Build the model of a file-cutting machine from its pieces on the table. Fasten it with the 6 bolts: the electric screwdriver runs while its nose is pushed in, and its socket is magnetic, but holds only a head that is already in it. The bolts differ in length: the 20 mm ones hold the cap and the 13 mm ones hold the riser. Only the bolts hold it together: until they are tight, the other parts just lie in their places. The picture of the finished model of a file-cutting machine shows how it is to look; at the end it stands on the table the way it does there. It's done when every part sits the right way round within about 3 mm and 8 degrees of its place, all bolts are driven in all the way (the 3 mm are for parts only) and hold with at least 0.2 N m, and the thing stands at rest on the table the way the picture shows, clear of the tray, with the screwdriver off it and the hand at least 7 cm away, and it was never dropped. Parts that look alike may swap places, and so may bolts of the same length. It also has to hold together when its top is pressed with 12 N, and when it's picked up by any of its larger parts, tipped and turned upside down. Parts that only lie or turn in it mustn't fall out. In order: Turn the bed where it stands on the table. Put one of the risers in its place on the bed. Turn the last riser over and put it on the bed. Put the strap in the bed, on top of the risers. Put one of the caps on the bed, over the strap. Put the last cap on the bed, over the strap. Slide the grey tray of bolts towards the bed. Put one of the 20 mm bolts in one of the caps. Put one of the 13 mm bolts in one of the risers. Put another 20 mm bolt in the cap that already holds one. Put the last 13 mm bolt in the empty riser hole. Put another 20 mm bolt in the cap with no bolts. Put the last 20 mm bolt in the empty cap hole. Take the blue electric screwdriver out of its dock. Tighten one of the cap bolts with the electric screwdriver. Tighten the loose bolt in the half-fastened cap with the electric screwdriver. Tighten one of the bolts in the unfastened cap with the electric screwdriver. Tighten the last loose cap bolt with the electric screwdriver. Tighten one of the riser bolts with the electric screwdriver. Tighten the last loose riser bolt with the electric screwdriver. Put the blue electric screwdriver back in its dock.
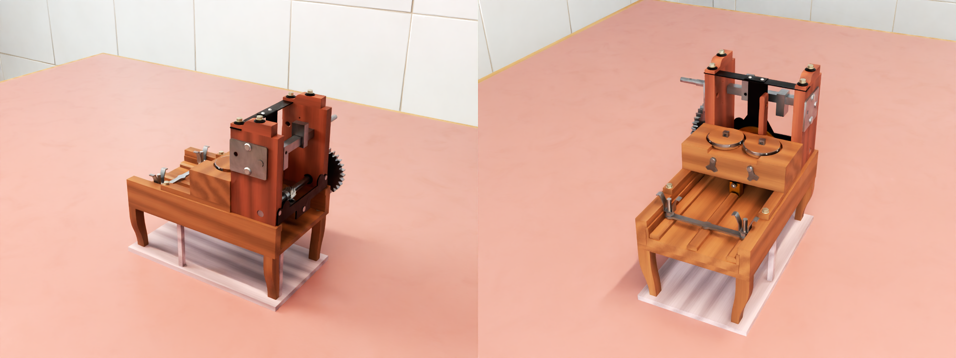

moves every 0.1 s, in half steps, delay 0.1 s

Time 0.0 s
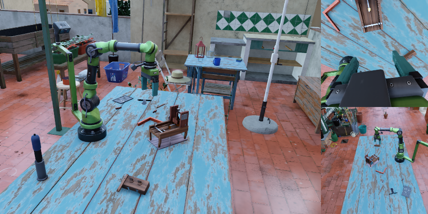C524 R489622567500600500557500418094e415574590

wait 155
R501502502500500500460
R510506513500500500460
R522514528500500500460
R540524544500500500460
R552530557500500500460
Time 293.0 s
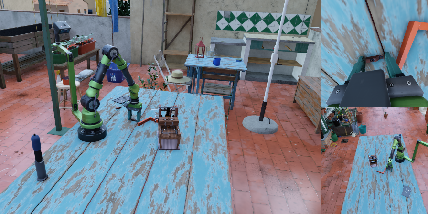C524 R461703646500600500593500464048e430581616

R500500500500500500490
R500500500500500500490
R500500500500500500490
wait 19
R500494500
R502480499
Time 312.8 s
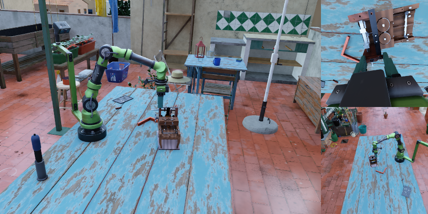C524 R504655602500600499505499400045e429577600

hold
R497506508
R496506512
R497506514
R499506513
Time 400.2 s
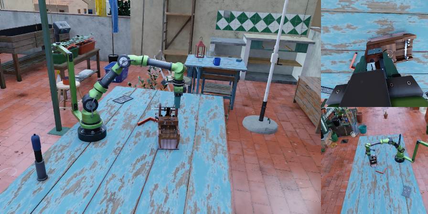C524 R529656604500600500503500400045e452592607

R502506504502504499500
R501506502500506500500
R500506500500502500500
R500506500500498500500
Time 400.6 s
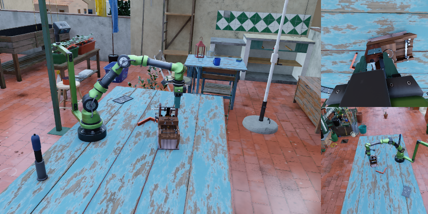C524 R529656604500600500501500400045e452592607

R500506500
R499504498500496500500
R499506498
R497506499498502501500
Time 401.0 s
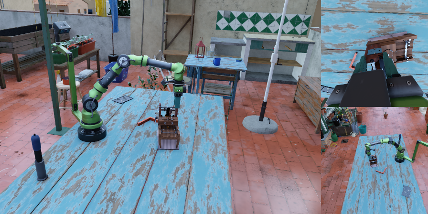C524 R529656604500600501504501400045e451591607

R498506501498506501500
R499506498498506501500
hold
R498506501500502500500
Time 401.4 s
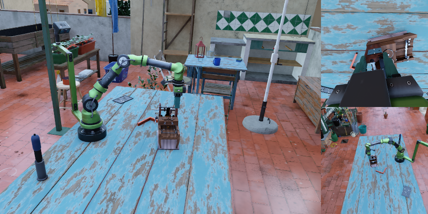C524 R529656604500600501501501400045e451591607

R497506499500500500500
R499506498
R500506500499496503500
R498506501
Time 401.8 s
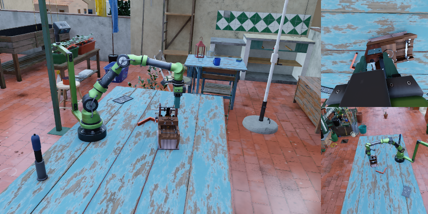C524 R529656604501600501502501400045e451591607

R497506499498500501500
R499506498498504501500
R500506500500506500500
hold
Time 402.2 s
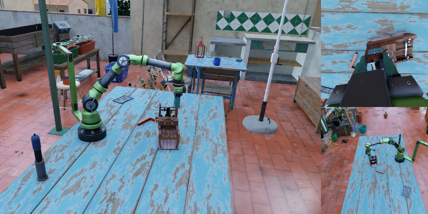C524 R529656604500600501502501400045e451591607

R499506498498500501500
hold
R499506498498498501500
R499506498500496500500
hold
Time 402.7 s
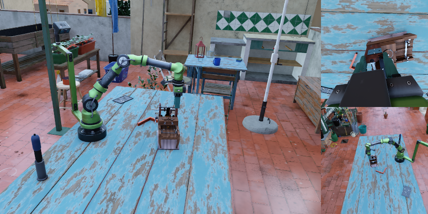C524 R529656604501600501503501400045e451591607

R498506496499504503500
R497506497499506503500
R497506499498506501500
R497506499498502501500
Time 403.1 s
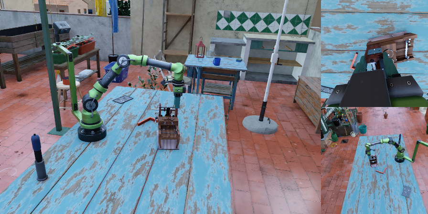C524 R529656604501600501501501400045e451591607

R497508499498498501500
hold
R496506502499496503500
R498506501
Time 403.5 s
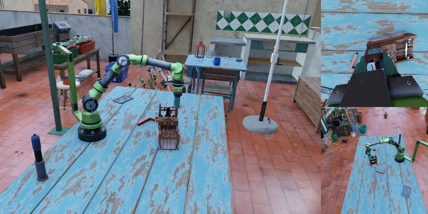C524 R529656604501600501502501400045e451591607

R498506501499502503500
R498508501
R501508502500504500500
R500506500
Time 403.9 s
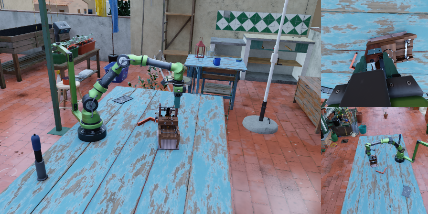C524 R529656604501600501502501400045e451591607

R502506499
R502506499498498501500
R502506499498494501500
R501506497500498500500
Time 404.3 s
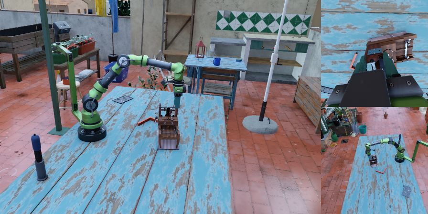C524 R529656604500600500503500400045e451591607

R498506496500504500500
R498506496498506501500
R498506496498504501500
R497506497
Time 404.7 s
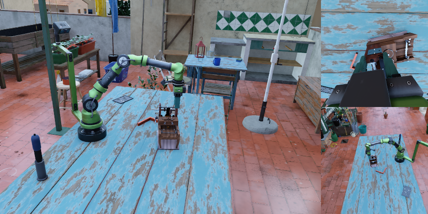C524 R529656604500600501501501400045e451591607

R497506497498496501500
R495506498498494501500
R495506498499498503500
R496506500499504503500
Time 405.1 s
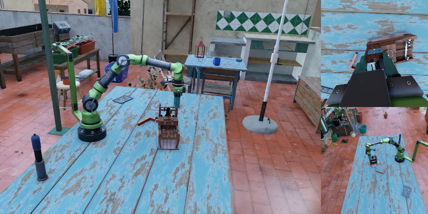C524 R529656604502600501503501400045e450590607

R496508502
hold
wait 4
Re503496466
hold
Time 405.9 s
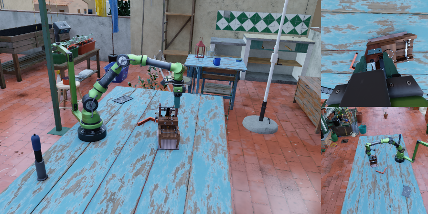C524 R529656604502600501502501400045e450590607

hold
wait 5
R496508502499500503515
R496508502499500503511
hold
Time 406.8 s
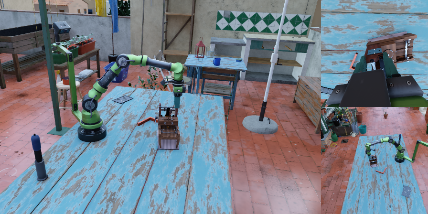C524 R529656604501600501502501400045e451590603

hold
hold
hold
hold
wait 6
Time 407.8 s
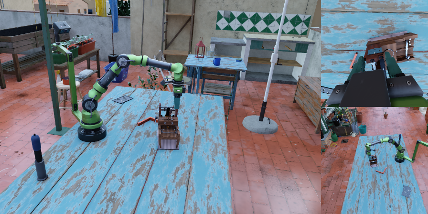C524 R528656604501600501502501400056e451590603

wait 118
R498502501
R499488503
R498472510500500500538
R490466534500502500500
R478472563501504502500
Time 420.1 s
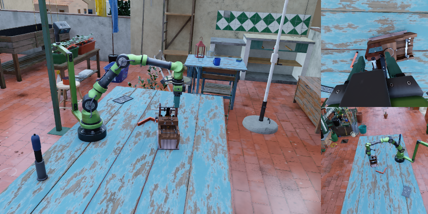C524 R528653605501600501502501400056e450590603

R471478581503510501500
R468480589504516500500
R467484592505522502500
R467488592507526501500
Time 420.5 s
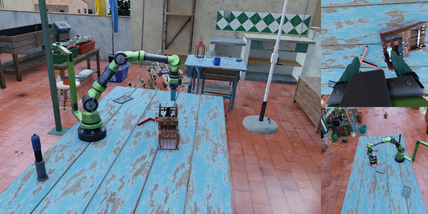C524 R522648622500600502494502400092e445587608

R469490593507528501500
R470490595508528503500
R467496594509528505500
R462500591508528503500
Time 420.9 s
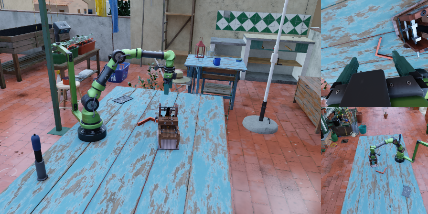C524 R515645643499600507473507404094e442586614

R456504587508528503500
R448508584509528505500
R443512582507526506500
R440514581506526504500
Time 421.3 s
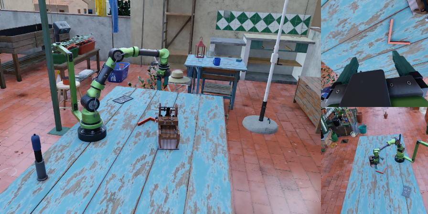C524 R506646663498599514453511412094e437586620

R441520576509528505500
R438526571509528505500
R437528567507528506500
R434528566508526508500
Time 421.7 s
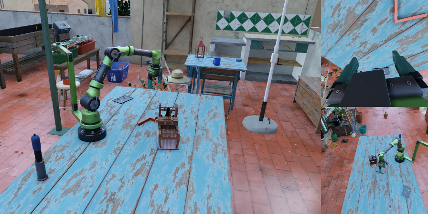C524 R492651680498598519435513425094e431584624

R434528564508526508500
R434530564507528506500
R434532564508528508500
R431532563506526508500
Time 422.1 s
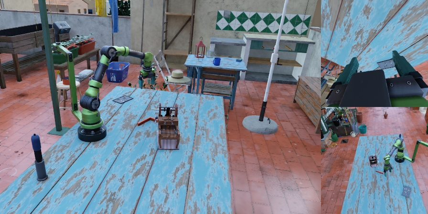C524 R478657695498597524420513441094e425584627

R430534561506526508500
R428534560508526508500
R427536558508526510500
R428538556506526510500
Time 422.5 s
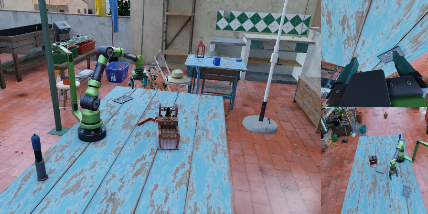C524 R462665709497595530409510459094e420585633

R427538554506526510500
R426536552506526510500
R426538550506526508500
R427542548506522508500
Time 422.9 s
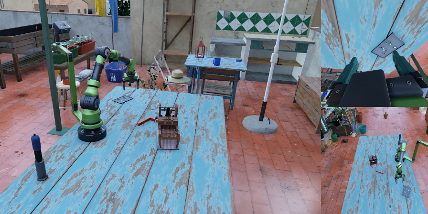C524 R446673721496594535402504478094e414588639

R433538543505516507500
R440532538504510505500
R454526530
R470518521501502502500
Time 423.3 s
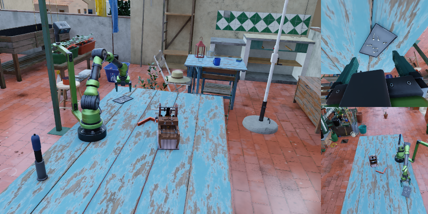C524 R431682731497592538400500492094e408592645

R485508511
R494502502
hold
hold
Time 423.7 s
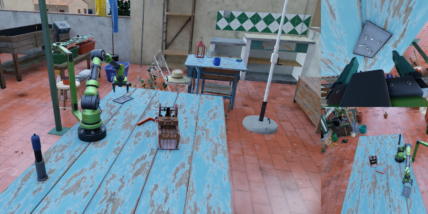C524 R426684734496592539400499493094e406594647

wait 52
R499502498499498498460
R499506492496490495460
R498510486492482492460
R499514481486472488460
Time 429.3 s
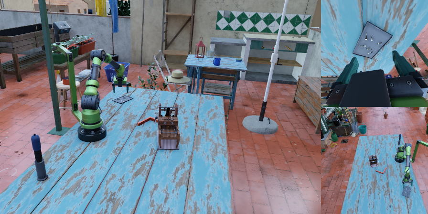C524 R426685733496593537401501489090e406594647

R498514479483462485460
R497512482483458485469
R499512481482458488500
R498514479481458491500
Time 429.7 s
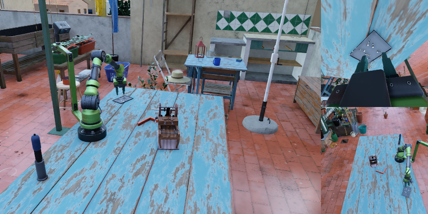C524 R426688729498597526407508463033e406596649

R496514480481458491500
R497514482481456491500
R497518482482458492500
R496518480483462496500
